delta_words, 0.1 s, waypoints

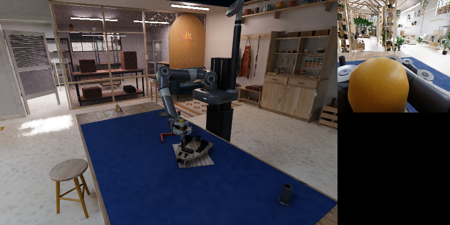R 80 471 993, 17 -17 -97, -99 0 -17, 0, tips 0 -11 173, 30 -42 62, 0 4 175, -30 -41 63. Base. Camera 690, -1 33 94, 100 2 0

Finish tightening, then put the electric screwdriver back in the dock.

R right 0 tipaway 0t500527488i500550462m500488350r500552460 B500500500
